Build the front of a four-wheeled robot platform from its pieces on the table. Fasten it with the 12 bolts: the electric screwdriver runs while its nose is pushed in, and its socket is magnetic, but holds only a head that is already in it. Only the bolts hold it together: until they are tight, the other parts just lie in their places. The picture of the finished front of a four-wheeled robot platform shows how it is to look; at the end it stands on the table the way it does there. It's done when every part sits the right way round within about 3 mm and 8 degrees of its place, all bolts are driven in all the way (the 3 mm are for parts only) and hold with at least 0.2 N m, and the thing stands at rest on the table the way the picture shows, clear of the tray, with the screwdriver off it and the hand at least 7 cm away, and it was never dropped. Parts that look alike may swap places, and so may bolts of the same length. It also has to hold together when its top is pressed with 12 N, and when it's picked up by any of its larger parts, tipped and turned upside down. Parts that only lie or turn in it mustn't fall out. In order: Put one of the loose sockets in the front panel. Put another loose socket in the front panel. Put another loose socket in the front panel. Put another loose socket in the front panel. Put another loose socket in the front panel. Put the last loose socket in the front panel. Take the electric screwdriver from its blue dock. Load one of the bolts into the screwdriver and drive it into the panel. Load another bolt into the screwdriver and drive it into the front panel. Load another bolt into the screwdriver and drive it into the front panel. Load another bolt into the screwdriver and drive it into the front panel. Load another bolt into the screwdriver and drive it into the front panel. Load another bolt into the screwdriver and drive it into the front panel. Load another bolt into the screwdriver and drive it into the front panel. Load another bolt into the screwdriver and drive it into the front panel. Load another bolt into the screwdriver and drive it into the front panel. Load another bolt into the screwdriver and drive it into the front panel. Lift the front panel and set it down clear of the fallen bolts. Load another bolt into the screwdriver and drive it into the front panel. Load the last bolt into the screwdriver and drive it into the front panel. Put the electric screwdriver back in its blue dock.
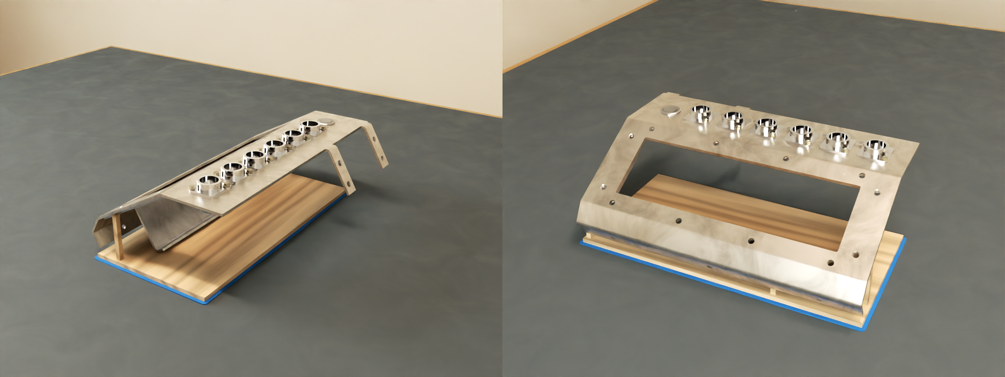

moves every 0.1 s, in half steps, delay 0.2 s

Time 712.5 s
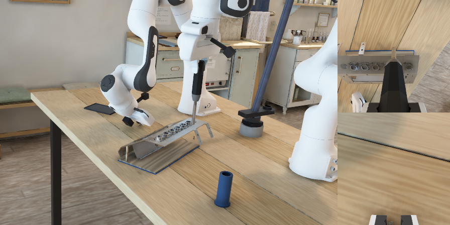C518 R483644651545571554576500435014e496508681 L529561549499600501446500416028e643483579

R507474487478500518500
R512484478462500533500
R516496471447500543497
R517502470443500548500
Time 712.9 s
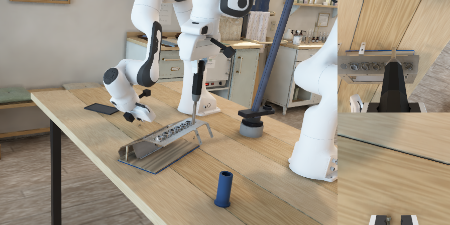C518 R484639649538580545576500435014e504499687 L529561549499600501446500416028e643482579

R516502471444500546500
R515502478456500536500
R511500485470500524500
R505502491484498512500
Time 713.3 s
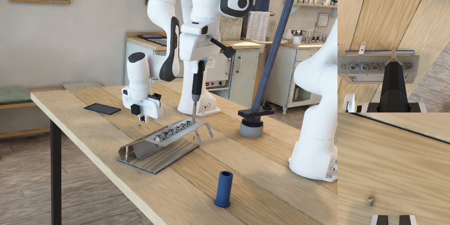C518 R487639643512598514576500435011e512493691 L529561549499600501446500416028e643482579

R501502496493498505500
R500502500499500501503
hold
hold
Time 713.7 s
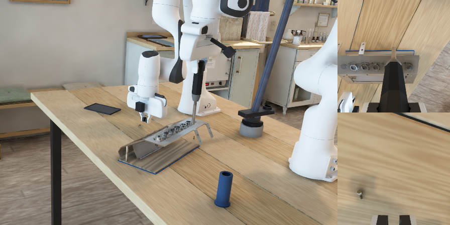C518 R488639641500600500576500435011e515492691 L529561549499600501446500416028e643483579

R500500500500500500497
hold
hold
hold
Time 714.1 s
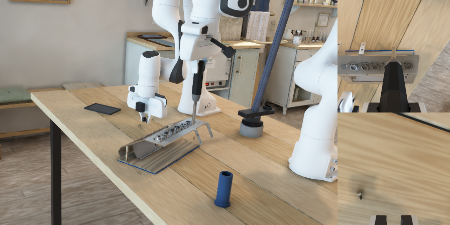C518 R488639641500600500576500435011e515492691 L529561549499600501446500416028e643483579

hold
hold
R500500500500500500503
hold
hold
R500500500500500500497
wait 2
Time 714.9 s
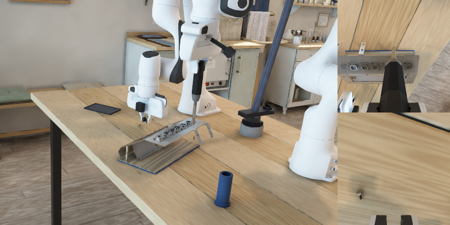C518 R488639641500600500576500435014e515492691 L529561549499600501446500416028e643483579

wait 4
R500500500500500500503
hold
hold
hold
R500500500500500500497
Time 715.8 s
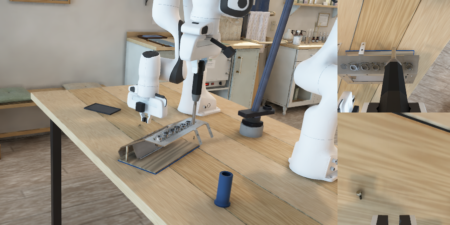C518 R488639641500600500576500435014e515492691 L529561549499600501446500416028e643483579

hold
hold
hold
hold
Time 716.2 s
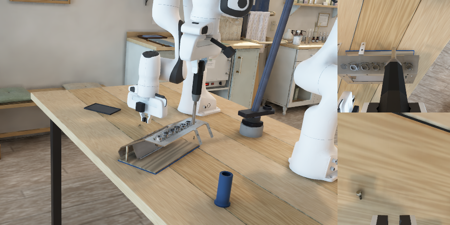C518 R488639641500600500576500435011e515492691 L529561549499600501446500416028e643483579

hold
hold
R500500500500500500503
hold
hold
R500500500500500500497
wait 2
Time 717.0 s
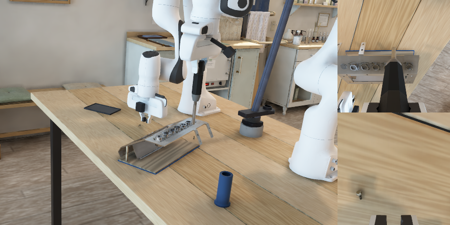C518 R488639641500600500576500435014e515492691 L529561549499600501446500416028e643483579

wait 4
R499500501500500500503
R492502506
R484506512500498500500
R474510519500496500497
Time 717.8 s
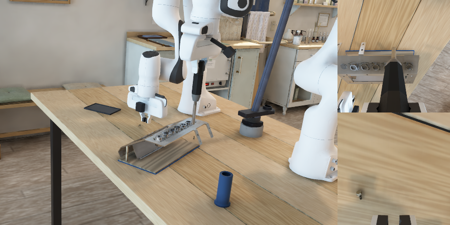C518 R488639641500600500576500435011e515492691 L529561549499600501446500416028e643483579

R468514523
R468514523500498500500
R472512518499498501500
R485506511
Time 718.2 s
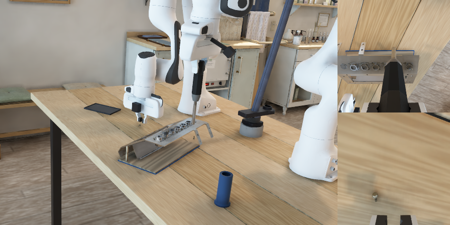C518 R482642646500600500578500437011e510494691 L529561549499600501446500416028e643483579

R494502503500498500500
hold
R500500500500500500503
hold
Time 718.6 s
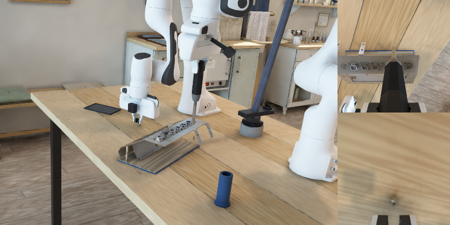C518 R479643647500600499579500438011e509495691 L529561549499600501446500416028e643483579

R500500500500500500497
hold
hold
hold
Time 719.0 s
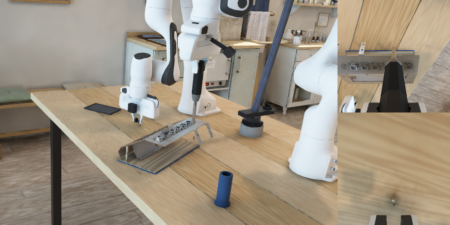C518 R479643648500600499579500438011e509495691 L529561549499600501446500416028e643483579

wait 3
R500500500500500500503
hold
hold
R500500500500500500497
hold
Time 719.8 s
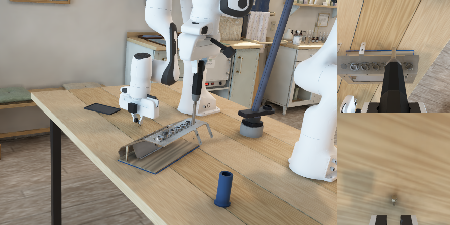C518 R479643648500600499579500438014e509495691 L529561549499600501446500416028e643483579

hold
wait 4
R500500500500500500503
hold
hold
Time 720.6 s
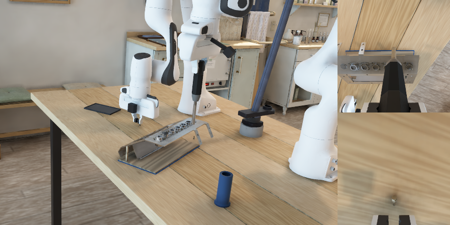C518 R479643648500600499579500438011e509495691 L529561549499600501446500416028e643483579

R500506500500502500497
R503510500
R503508500500502500497
hold
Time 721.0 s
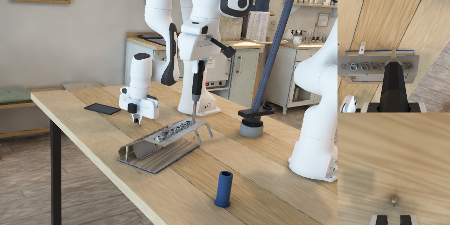C518 R479644647500600500578500438011e508495691 L529561549499600501446500416028e643483579

hold
R500500500
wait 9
R500502500
R500504500
hold
R499502501
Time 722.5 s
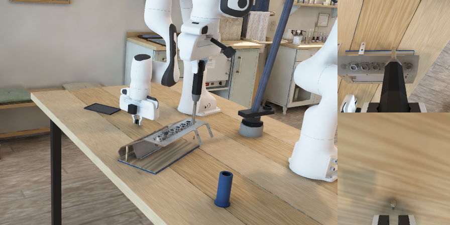C518 R479644647500600499578500437009e508496690 L529561549499600501446500416028e643483579

R499504501
hold
R500504500
hold
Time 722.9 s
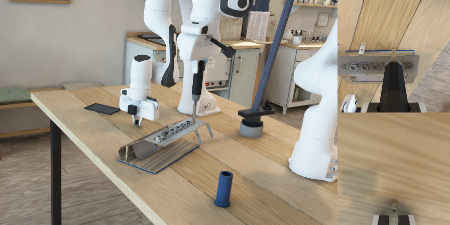C518 R479645648500600499578500437009e507496689 L529561549499600501446500416028e643483579

hold
R500502500
hold
R501502501
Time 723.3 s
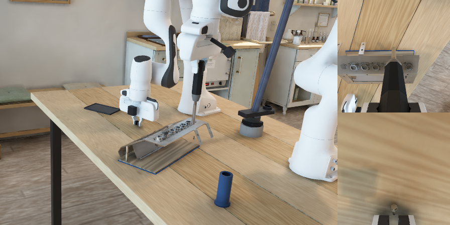C518 R479646648500600499578500437009e507497689 L529561549499600501446500416028e643483579

R500502500
hold
hold
R500502500
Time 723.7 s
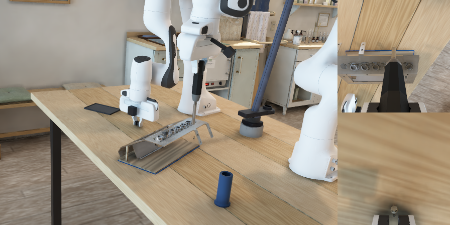C518 R479646648500600499578500437009e507497688 L529561549499600501446500416028e643483579

hold
hold
hold
hold
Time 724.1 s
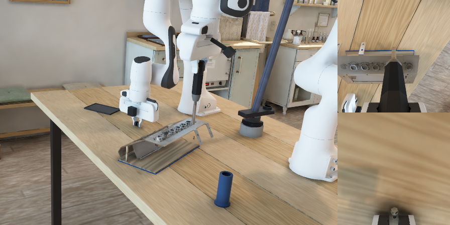C518 R479647648500600499578500437009e506497688 L529561549499600501446500416028e643483579

hold
hold
hold
hold
hold
hold
hold
hold
hold
hold
hold
hold
hold
hold
hold
hold
hold
hold
hold
hold
hold
hold
hold
hold
hold
hold
hold
hold
hold
hold
hold
hold
R500500500500498500491
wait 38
R500498500 L500498503
R500488500 L496496513
R501472499499502499500 L488494527
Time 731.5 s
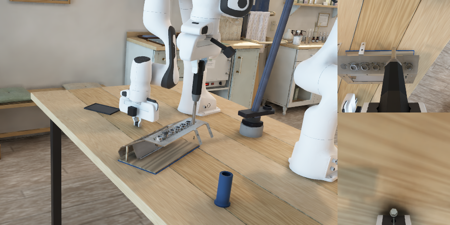C518 R479647648500600499578500438002e506497688 L529561549499600501446500416028e643483579

R501448496493512493500 L478492550
R501432496489522485500e537460566 L470490571
R503440497486532476500 L469486575
R504460496485540469500 L472486569
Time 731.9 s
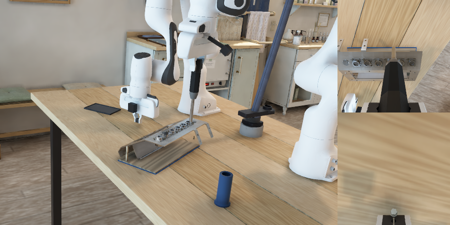C518 R480641647501600497576497435002e509493694 L526560555499600501447500415028e642482579

R504470496483544465500 L473488568
R507466493481550455500 L468486579
R509460490482558446500 L461484592
R508456488485560437500 L457484599
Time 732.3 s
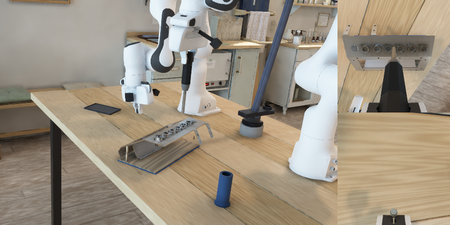C518 R480631647518597483553476419002e514489704 L520558570499600501447500415028e638482578

R505454491489558433500 L456484598
R504452493493554428500 L459484598501502501500
R504452493496548425500 L459484598
R504452493500542421500 L460482599
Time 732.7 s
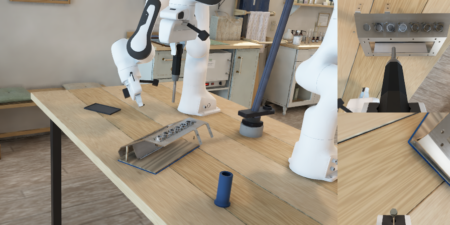C518 R482622645544580460500455411002e516487708 L511555590499600500447500415028e630483576

R501454493501538416500 L460482602
R505454491504532416500 L459482601
R512456490505524418500 L460484596
R529464475503514440500 L460484591
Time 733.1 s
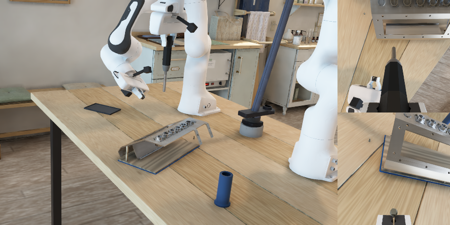C518 R483611643566545440445475421002e505491715 L502551614499600500446500416028e613487573

R544476461500506467500 L462488585e424538500
R545486460501502487500 L474504555
R530492473 L488518525
R514496485 L499516507
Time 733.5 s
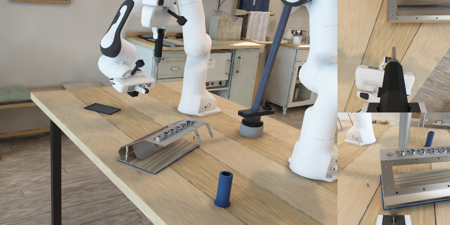C518 R489605638572522435433499426002e501493716 L495548631499600500446500416028e601492573

L501506501
R500500500
hold
L500498500
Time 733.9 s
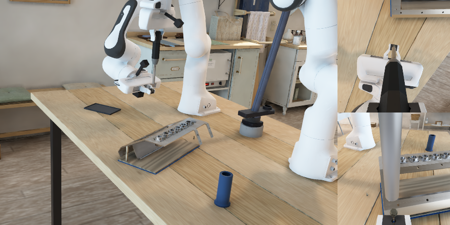C518 R493604634572522434432500426002e503492714 L493551634499600501446500416028e598494573

hold
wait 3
L500504500
L500512500
L500520500
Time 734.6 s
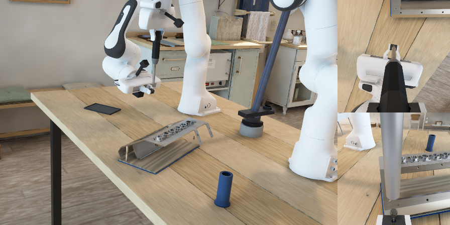C518 R493604634572522434432500426002e503492714 L493551634499600501446500416028e598494573

L500522500
L500520500
L500512500
L499506501
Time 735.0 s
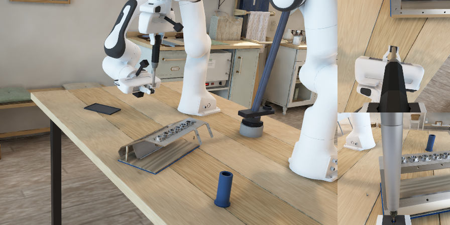C518 R493604634572522434432500426002e503492714 L493555634499600501446500416028e597494573

hold
L501504501
hold
R500498500499500499500
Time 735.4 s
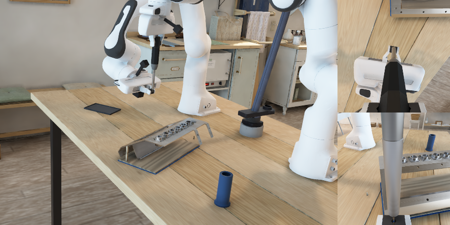C518 R493604634572522434432500426002e503492714 L493557634499600501446500416028e597494573

hold
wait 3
L501502499
L501500499
L501502499
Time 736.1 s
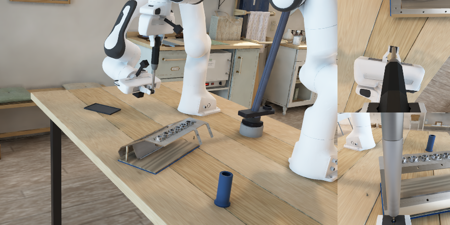C518 R493604634572521434432500426002e503492714 L493557634498600501446500416028e597494573

R500498500
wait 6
L501502499
L503500497
hold
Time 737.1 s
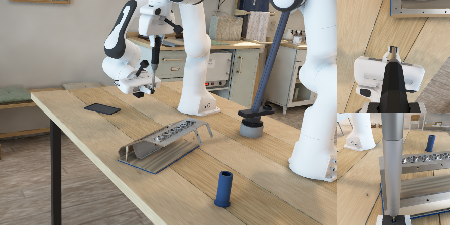C518 R493604634572521434432500426002e503492714 L493557634498600501446500416028e598494573

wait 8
L501500499
hold
hold
hold
hold
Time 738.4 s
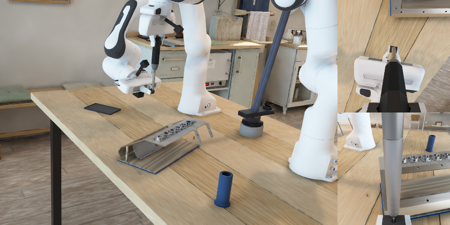C518 R493604634572521434432500426002e503492714 L493556634498600502446500416028e598494573

hold
hold
hold
hold
hold
hold
L501498499
hold
L501500499
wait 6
L500500500
L497498500
L499500499499516499500
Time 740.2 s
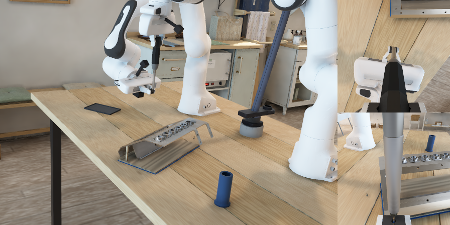C518 R493604634572521434432500426002e503492714 L493556634498600501446500416028e598494573

L500500500500540500500
L501500499499560501500
L500500500499572501500
L501500499499578499500
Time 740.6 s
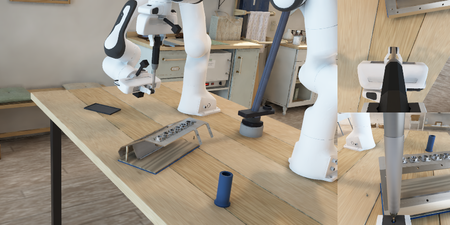C518 R493604634572521434432500426002e503492714 L493556634499600501430500428028e598494572

L501500499499578499500
L500500500499578501500
L500502500499578501500
L500502500499550501500
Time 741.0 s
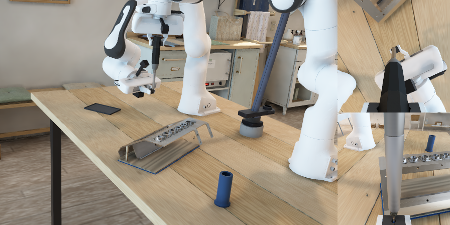C518 R493604634572521434432500426002e503492714 L493556633499600502402500478028e597495571

L500504500500504500500
L500504500500484500500
hold
hold
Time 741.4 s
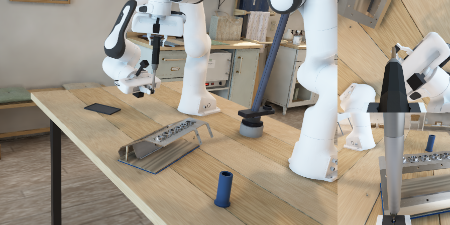C518 R493604634572521434432500426002e503492714 L493556634499600502400499503028e596495570

L500502500499498499500
hold
hold
hold
